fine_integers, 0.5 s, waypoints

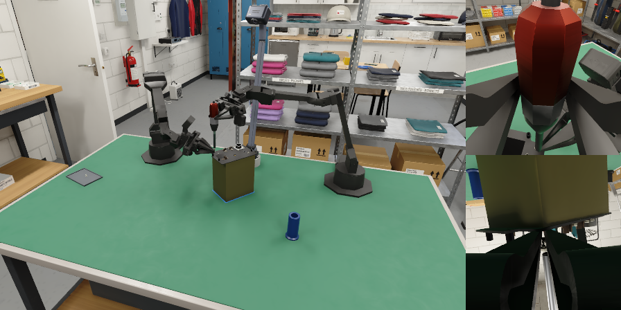R 291 -93 957, -11 96 -28, -99 -9 6, 2. L 289 -82 1102, 82 -48 -30, -50 -87 1, 33. Camera 1341 318 1507, -85 -26 -45, -29 96 0
29137,-9339,95655,-14715,14025,11743,168,28857,-8240,110159,22316,-5939,16339,3268

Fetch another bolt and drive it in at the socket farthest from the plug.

29136,-9348,95661,-14767,14015,11707,0,28836,-8069,109943,22230,-6020,16385,2286
